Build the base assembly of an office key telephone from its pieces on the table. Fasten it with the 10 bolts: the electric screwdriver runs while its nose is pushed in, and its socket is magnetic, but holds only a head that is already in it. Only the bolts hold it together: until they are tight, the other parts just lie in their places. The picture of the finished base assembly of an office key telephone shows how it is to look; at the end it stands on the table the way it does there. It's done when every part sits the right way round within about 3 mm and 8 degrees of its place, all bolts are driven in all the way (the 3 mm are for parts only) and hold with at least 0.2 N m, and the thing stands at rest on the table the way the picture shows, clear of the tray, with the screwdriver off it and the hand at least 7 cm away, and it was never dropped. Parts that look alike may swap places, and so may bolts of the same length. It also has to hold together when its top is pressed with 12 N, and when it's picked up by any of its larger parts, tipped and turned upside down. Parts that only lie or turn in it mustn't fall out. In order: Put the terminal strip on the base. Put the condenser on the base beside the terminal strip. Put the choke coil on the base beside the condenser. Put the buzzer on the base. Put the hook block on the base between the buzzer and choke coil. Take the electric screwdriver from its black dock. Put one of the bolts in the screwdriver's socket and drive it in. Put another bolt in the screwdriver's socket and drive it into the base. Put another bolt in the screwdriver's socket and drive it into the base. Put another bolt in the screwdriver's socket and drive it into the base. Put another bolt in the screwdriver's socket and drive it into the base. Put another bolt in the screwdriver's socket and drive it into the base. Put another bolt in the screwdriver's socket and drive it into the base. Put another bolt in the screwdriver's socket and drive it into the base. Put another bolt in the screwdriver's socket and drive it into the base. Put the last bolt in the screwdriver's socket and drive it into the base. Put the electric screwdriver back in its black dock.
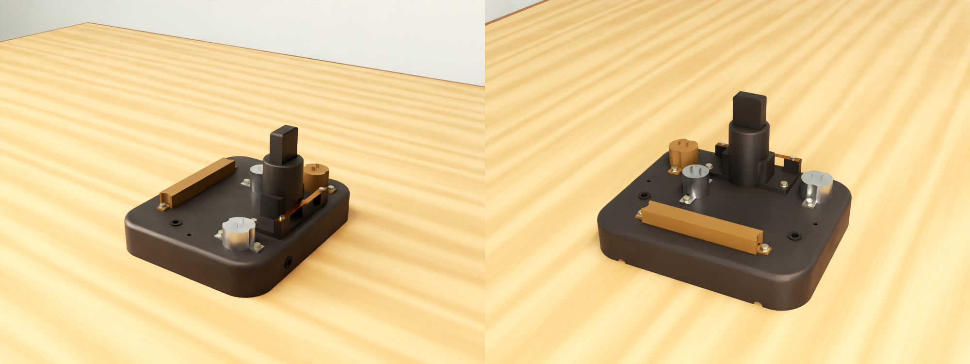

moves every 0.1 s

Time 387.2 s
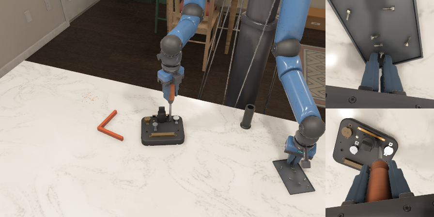C542 R510685473500600499579500562032e536632549 L629726421506599514407500538010e619638486

L501502501
R500499500500500499500 L501502500
hold
L500502500
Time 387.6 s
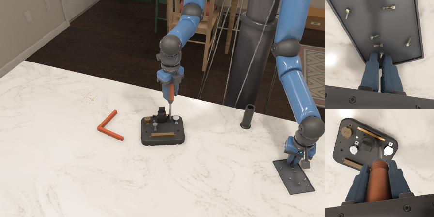C542 R510685473501600499579500562032e535632549 L629726421506599515407500538010e619638486

R501499500
hold
hold
hold
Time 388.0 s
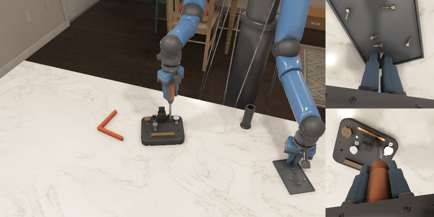C542 R510685473500600499579500562032e536632549 L629727421506599515407500538010e619638486

hold
hold
hold
hold
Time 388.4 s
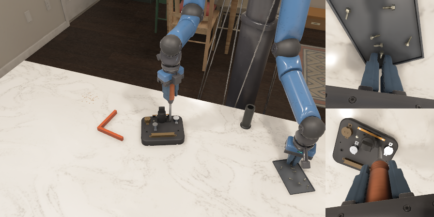C542 R510685473501600499579500562032e536632549 L629727421506599515407500538010e619638486

hold
hold
hold
hold
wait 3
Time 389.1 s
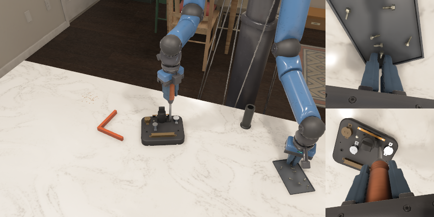C542 R510685473501600499579500562032e535632549 L629727421506599515407500538010e619638486

hold
hold
hold
hold
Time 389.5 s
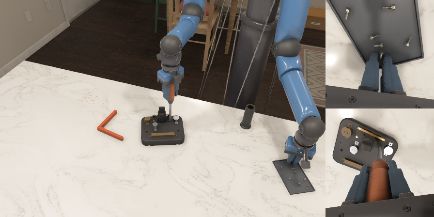C542 R510685473501600499579500562032e535632549 L629727421506599515407500538010e619638486

hold
L501502500500500500490
R501500500
R501502500
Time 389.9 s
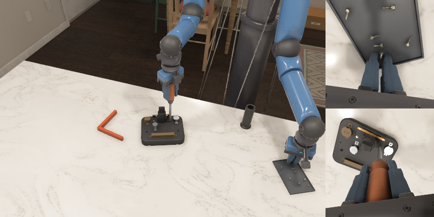C542 R510685473501600499579500562032e535632549 L629727421506599515407500538010e619638485

R501504500
R501504500
R501504500
R501504500
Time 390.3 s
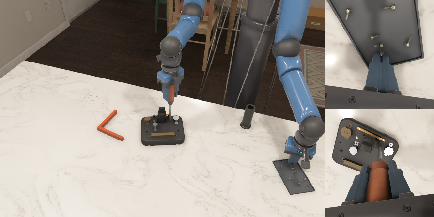C542 R510687473500600499579500562032e535632549 L629726421506599515407500538001e619638485

R501504499
hold
hold
hold
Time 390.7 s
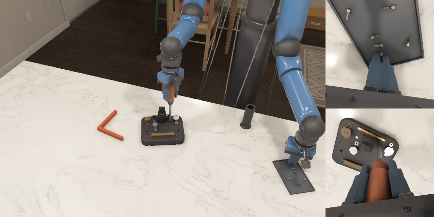C542 R510687473500600499579500562032e535632549 L629726421506599514407500538001e619638485

R501503500 L499500501
L498497501
L493494502500503502500
R500503501 L485491505500507505500
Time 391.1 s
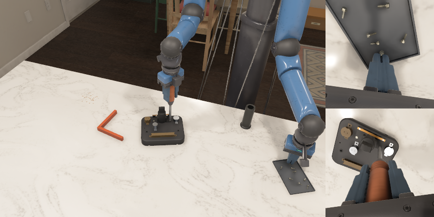C542 R510687473500600500579500562032e535632548 L627725422504599514409498541001e619638487

L472491508500512510500
L461493511500518514500
R501504501 L454495512499521517500
L450495513498523519500
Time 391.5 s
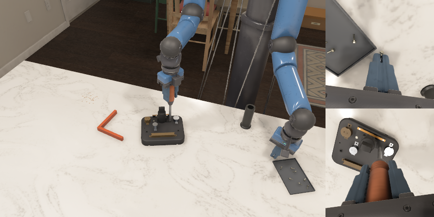C542 R510687473500600499579500562032e535632549 L609722427487598515426481564001e618639493

L448494513496524519500
L447493514494524519500
L446494514493523520500
L446495515492523520500
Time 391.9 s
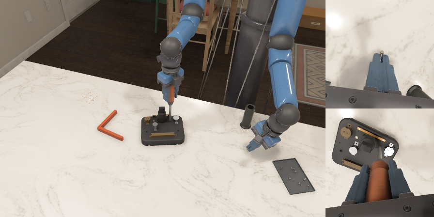C542 R510687473500600499579500562032e536632549 L586719433466593515461471587001e617639499

R501504500 L447495514490522520500
L448494513489521520500
R501503500 L449493513488521520500
L449492513487521520500
